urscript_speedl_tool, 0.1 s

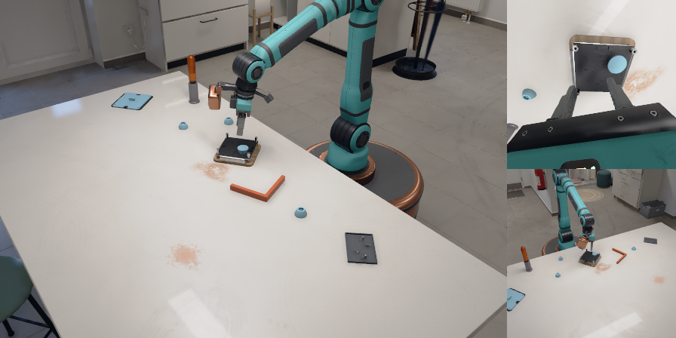R -47 836 1475, -14 99 -1, 4 0 -100, 56. Base. Camera 1691, 0 57 82, 100 0 0

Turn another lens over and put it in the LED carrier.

speedl(in_tool([-0.005, -0.131, 0.006, -0.15, -0.32, -0.60]), a=5)
rq_move(125)
set_base([0.000, 0.000, 0.00])
